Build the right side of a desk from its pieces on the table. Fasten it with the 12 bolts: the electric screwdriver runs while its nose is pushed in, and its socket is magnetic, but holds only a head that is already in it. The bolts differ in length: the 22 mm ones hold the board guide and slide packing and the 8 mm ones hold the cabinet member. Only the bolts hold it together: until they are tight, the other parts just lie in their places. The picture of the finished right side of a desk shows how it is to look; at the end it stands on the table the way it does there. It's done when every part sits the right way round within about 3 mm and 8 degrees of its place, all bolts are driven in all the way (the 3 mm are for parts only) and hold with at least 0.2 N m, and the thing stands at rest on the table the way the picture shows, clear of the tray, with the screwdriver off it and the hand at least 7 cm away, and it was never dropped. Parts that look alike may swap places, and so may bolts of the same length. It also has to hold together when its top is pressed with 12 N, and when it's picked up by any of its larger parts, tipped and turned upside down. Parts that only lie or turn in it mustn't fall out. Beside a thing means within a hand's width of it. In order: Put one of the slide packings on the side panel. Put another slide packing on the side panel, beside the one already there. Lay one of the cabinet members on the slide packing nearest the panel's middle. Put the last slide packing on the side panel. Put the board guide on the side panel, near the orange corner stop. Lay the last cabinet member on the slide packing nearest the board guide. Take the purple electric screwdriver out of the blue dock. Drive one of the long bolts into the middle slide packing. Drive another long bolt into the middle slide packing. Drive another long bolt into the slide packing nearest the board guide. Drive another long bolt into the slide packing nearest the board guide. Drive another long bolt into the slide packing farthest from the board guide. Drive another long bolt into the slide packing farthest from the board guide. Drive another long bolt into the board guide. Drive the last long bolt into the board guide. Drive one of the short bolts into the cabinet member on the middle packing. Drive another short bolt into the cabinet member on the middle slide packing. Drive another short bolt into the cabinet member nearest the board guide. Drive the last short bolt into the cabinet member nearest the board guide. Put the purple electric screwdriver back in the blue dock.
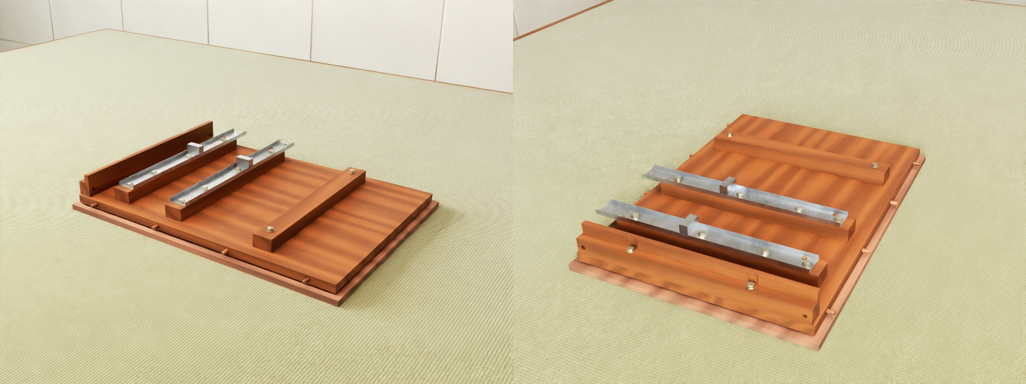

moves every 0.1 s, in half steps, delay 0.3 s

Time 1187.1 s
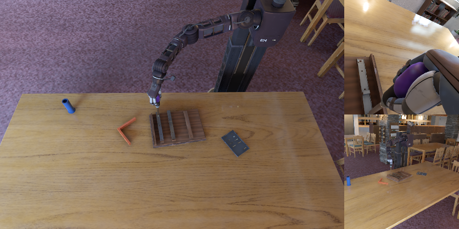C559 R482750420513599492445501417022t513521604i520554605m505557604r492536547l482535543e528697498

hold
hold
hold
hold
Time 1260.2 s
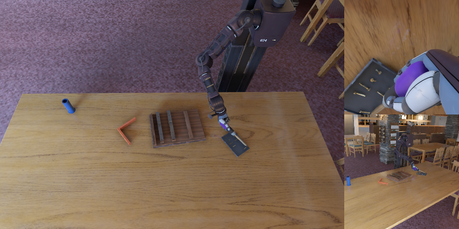C559 R586784395558543431495586550021t514523604i519555604m505558604r492536547l482535543e552729476

R506528514500512474500
R516516522506522482500
R522494518514522494500
R524478510522518504500
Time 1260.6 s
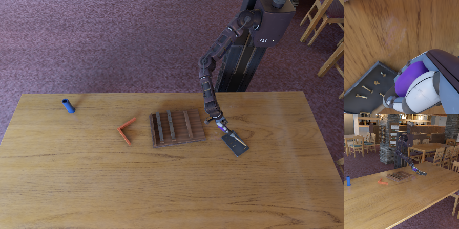C559 R583788394565536434507585553021t514523604i519555604m505558604r492536547l482535543e555731475

R518468494526508510500i500496499
R510470482526498510500
R498486478520490500500
R490506478512486488500e537482443
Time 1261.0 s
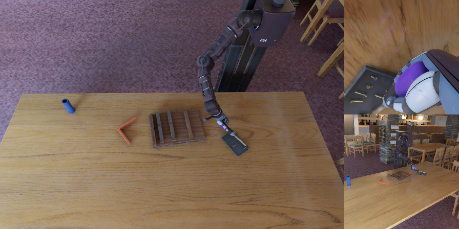C559 R586787397557541429517579559021t514522604i519555604m505558604r492536547l482535543e552730476

R490522488504492478500
R496528500500502474500
R506526512502512476500
R516514520506522482500e486516528
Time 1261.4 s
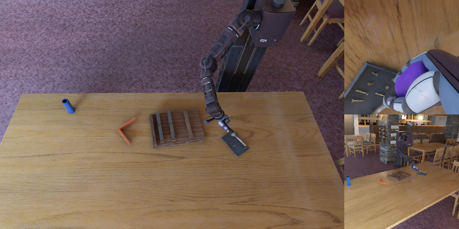C559 R584786394563547438515572568021t514523604i520555604m505558604r492536547l482535543e558727467

R522496518514522494500
R522478510522518504500
R518470496526508508500
R510472484526498508500e515466452
